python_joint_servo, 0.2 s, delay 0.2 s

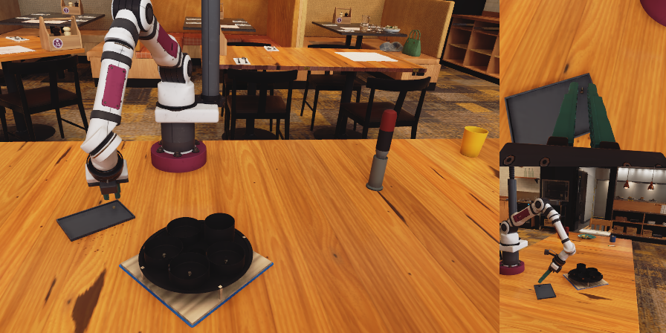R joints 15 52 92 -42 85 -41, 282 -146 47, -60 -12 -79, -20 98 0, 13. Camera 1101 59 519, -89 13 -44, 13 99 4
arm.servo_j([0.264, 0.916, 1.603, -0.728, 1.480, -0.707])
arm.gripper.move(0.013)

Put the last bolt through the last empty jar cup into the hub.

arm.servo_j([0.266, 0.955, 1.605, -0.716, 1.431, -0.678])
